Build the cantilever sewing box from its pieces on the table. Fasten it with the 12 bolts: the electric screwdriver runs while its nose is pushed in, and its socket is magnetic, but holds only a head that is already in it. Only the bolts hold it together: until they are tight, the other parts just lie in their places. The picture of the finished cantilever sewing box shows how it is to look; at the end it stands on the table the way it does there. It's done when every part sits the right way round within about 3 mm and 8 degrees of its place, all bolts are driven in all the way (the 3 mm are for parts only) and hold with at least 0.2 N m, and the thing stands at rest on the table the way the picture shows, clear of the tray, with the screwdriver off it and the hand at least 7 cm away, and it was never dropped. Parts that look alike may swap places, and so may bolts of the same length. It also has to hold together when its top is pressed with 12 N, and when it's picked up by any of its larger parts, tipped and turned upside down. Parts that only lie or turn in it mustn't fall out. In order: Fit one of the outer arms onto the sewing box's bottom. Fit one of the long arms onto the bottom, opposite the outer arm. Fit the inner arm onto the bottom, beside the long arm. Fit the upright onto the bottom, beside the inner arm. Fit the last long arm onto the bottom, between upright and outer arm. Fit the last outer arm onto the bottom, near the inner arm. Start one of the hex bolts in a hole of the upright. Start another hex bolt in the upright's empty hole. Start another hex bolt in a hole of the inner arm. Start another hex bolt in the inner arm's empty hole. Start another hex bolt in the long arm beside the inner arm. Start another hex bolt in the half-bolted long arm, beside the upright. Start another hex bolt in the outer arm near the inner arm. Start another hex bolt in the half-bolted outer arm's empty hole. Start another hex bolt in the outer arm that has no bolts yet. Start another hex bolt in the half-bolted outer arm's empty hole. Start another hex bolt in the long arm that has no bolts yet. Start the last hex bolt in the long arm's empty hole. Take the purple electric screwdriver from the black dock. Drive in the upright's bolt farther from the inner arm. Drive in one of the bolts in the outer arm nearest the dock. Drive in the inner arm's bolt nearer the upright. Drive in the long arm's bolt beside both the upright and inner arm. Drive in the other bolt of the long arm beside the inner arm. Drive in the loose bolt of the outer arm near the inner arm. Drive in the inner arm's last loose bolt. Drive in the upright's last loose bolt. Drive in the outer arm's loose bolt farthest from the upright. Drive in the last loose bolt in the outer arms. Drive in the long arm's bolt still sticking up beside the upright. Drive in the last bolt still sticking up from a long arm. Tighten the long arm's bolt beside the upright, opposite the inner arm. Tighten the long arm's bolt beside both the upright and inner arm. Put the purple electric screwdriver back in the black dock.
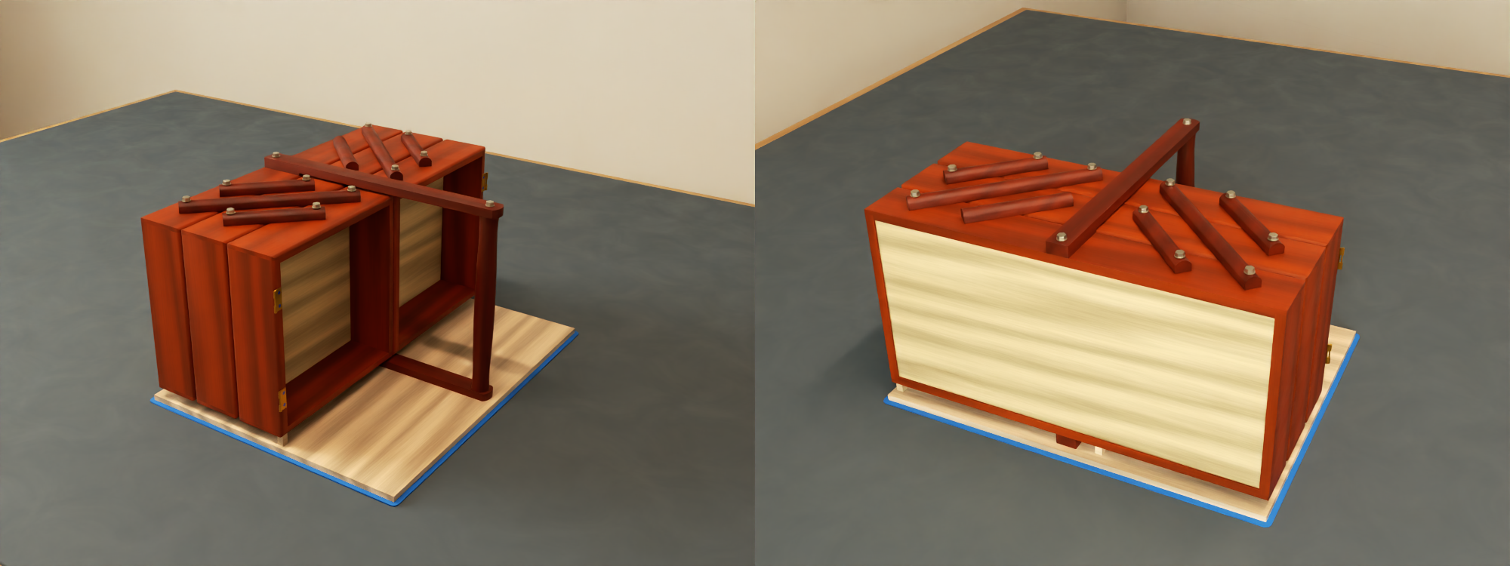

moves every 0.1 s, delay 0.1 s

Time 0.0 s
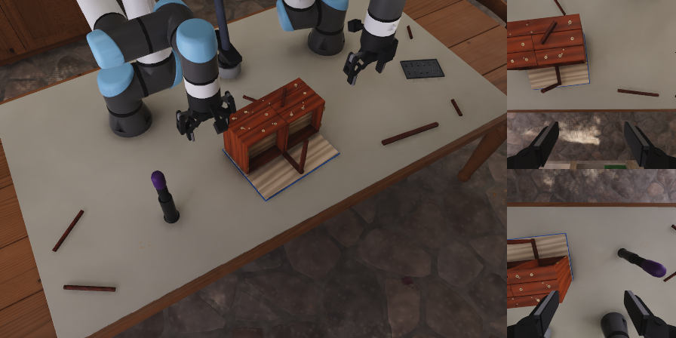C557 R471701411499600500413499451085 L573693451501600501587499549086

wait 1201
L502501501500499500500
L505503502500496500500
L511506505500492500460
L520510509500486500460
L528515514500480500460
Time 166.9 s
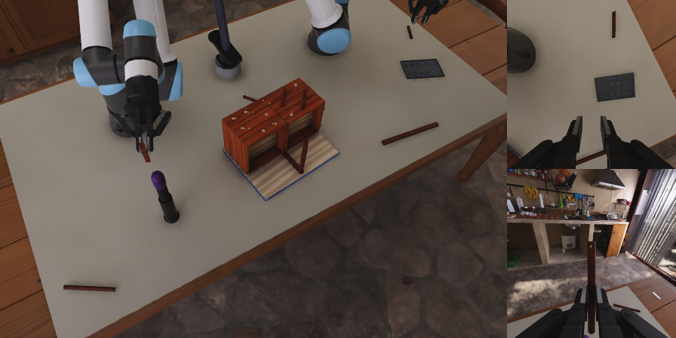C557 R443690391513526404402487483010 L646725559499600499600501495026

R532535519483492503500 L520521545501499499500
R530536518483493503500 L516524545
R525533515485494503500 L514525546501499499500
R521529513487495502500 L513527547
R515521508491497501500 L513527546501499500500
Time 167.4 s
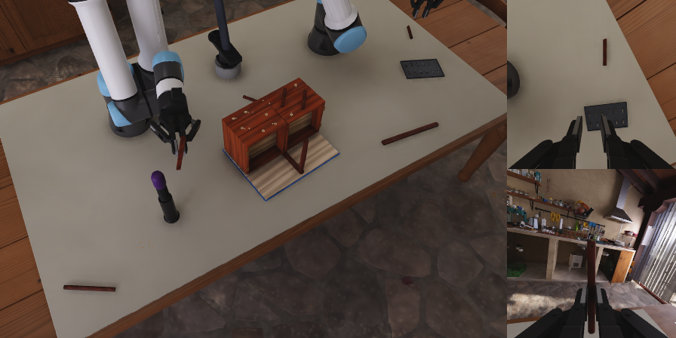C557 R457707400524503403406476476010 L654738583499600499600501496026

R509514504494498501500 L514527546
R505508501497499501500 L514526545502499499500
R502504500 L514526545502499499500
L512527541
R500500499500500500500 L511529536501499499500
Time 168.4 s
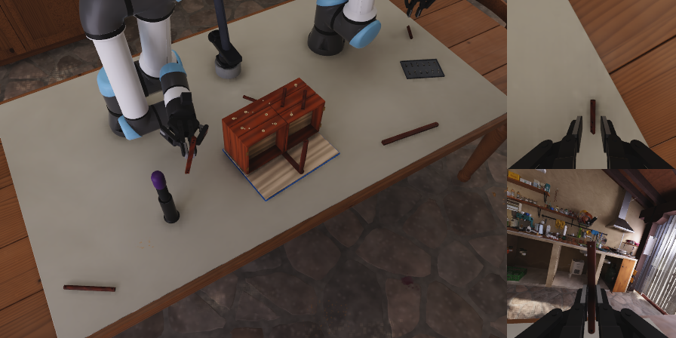C557 R459709401525499403406475476010 L663762613499600500600501498026

hold
L500500500
hold
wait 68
L500501500
R504500498501499501500 L500503500
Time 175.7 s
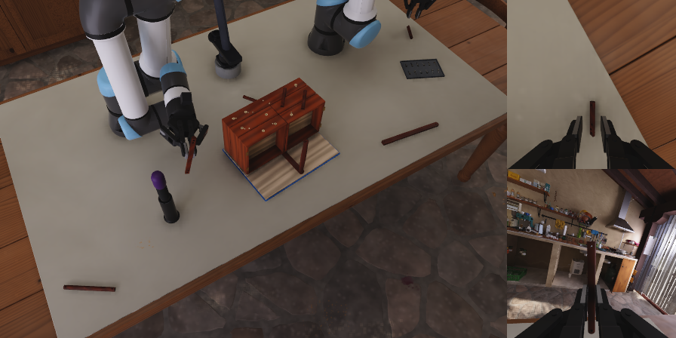C557 R459709401525499403406475476010 L663762613499600500600501498026

R509500496503498503500 L500505500
R517501492506497505500 L501510499
R525502488510495508500 L501515499
R534503484513493511500 L501519499
R541502484516491514500 L502520499
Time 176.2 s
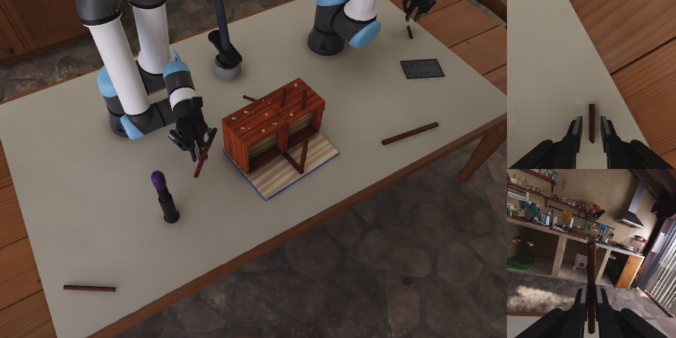C557 R470710395531514406412468466010 L664768613499600500600501498026

R541501490518490515500 L501518499
R538501499520489516500 L500514499
R532501510521489516500 L500509500
R527501518520489517500 L500506500
R524500525520488517500 L500504500
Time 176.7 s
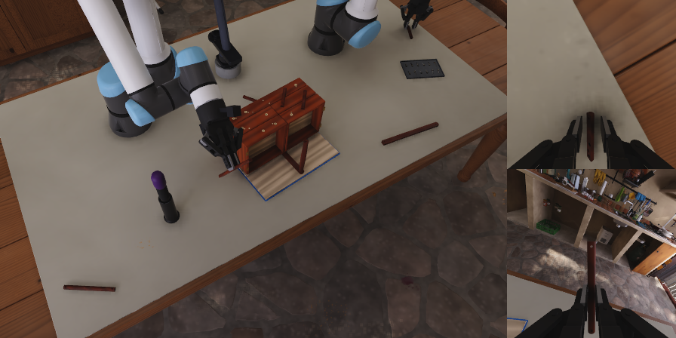C557 R489711396537554424431461439010 L664775613499600500600501498026

R522501528521488517500 L500502500500500500485
R522500530521488517500
R521501531521489517500 L500500500500500500482
R517503533520490516500
R513506536518490515500
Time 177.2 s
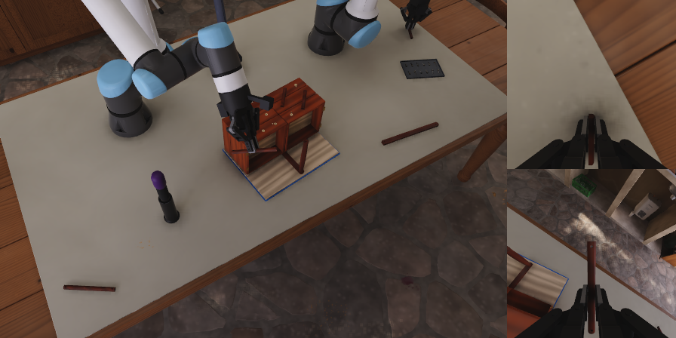C557 R500712411527586457457471415010 L664776612499600500600501498008

R507510540516491513500
R502513544515492513500
R499516545514492511500
R497518547514493511500
R495518545512494510500
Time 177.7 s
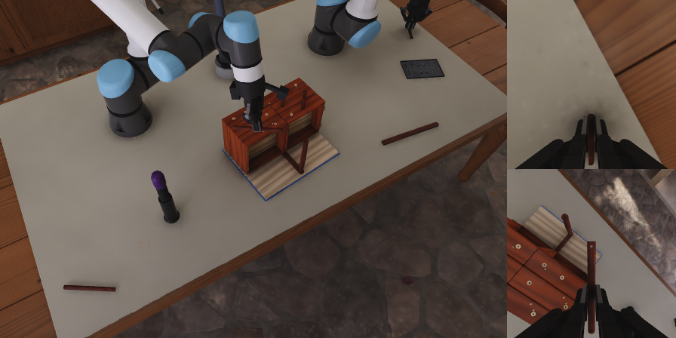C557 R502719435510598484476487404010 L664776613499600500600501498008

R495518540511495509500
R497519532509496507500
R498519523507497505500
R498517513504498503500
R499513506502499501500
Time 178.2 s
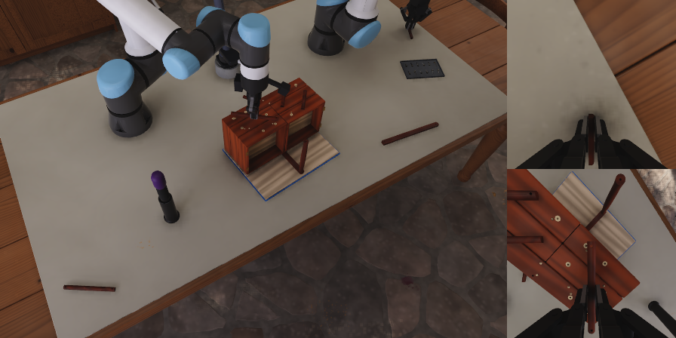C557 R500729450499600498483498401010 L664776613499600500600501498008

R500509502
R501505500
hold
R500501500
hold
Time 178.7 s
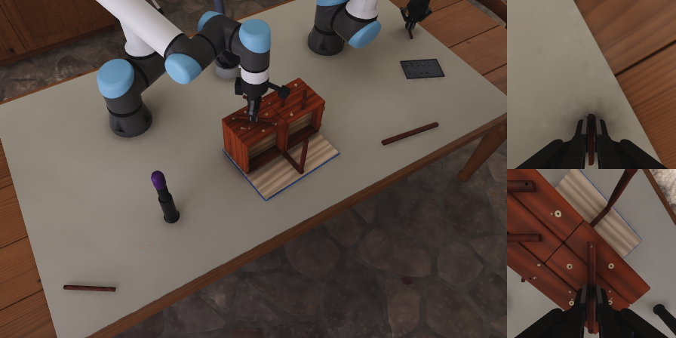C557 R500731451499600499483498401010 L664776613499600500600501498008

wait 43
R500501500
R500503500
R500504500500499500500
R500504501
R500503501
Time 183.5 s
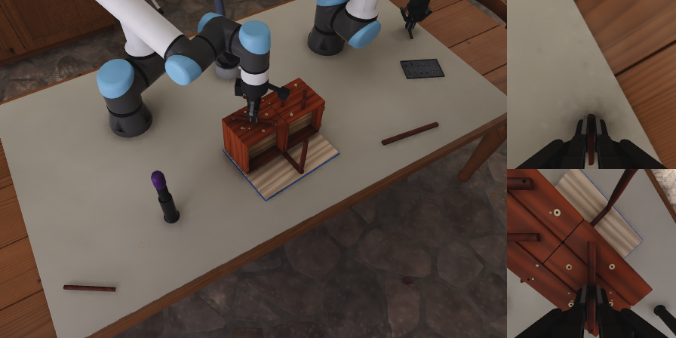C557 R500733451499600499484499401010 L664776613499600500600501498008

R500503500
hold
R500502500
hold
R500501500
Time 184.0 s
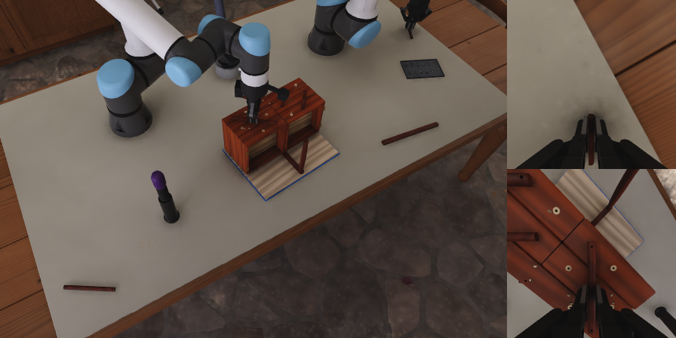C557 R500734451499600499484498401010 L664776613499600500600501498008

R500501500
hold
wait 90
R500501500500500500514
R500501500500500500507
hold
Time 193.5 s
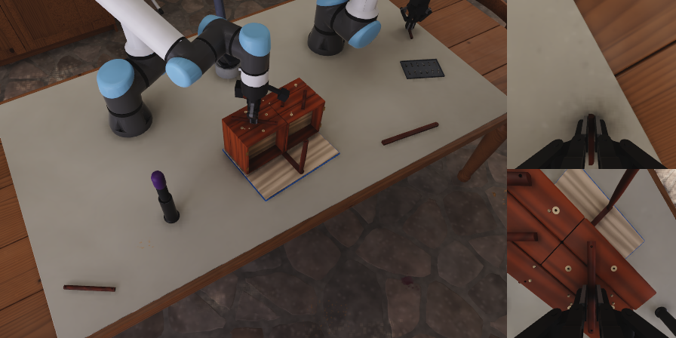C557 R500735451499600499484498401017 L664776613499600500600501498008

hold
hold
R500499500 L500497500
R500498500 L500494500
R500494500 L500489499
